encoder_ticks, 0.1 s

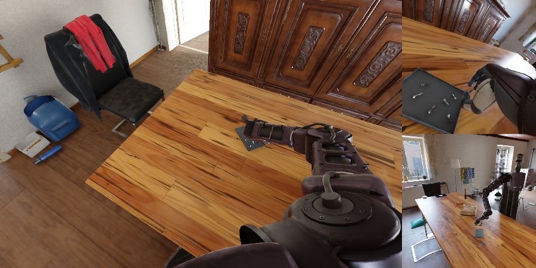R joints 39 55 -75 67 28 -70 140, 440 -490 56, 20 -10 -98, -17 -98 7, 7, tips 15 26 90, 15 53 91, 6 37 62, -9 34 55, -18 33 50. Torso joints 782. Base. Head -24 53. Camera 118 -34 735, 55 -24 -80, -41 -91 0
2493,2671,1193,2814,2361,1251,3641,7,15,26,90,15,53,91,6,37,62,-9,34,55,-18,33,50,782,0,0,2048,1775,2652

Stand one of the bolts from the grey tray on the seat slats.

2487,2649,1193,2774,2356,1273,3639,0,16,40,84,17,40,85,6,37,59,-9,34,52,-18,33,48,782,0,0,2048,1775,2652
